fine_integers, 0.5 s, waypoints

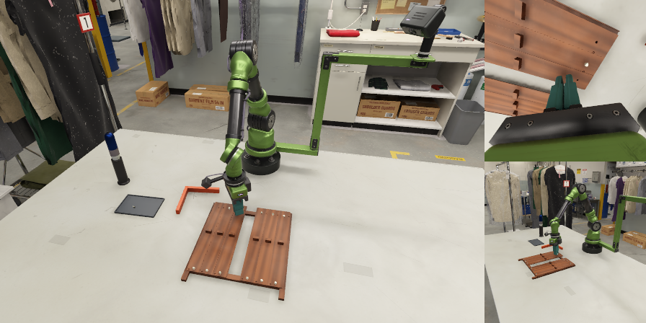R 338 -11 41, -3 5 -100, -85 -53 0, 6. Camera 987 174 691, -80 -21 -56, -24 97 -2
33796,-1092,4124,-27206,15106,817,598

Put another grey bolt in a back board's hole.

31842,-2445,2929,-27202,15110,816,1
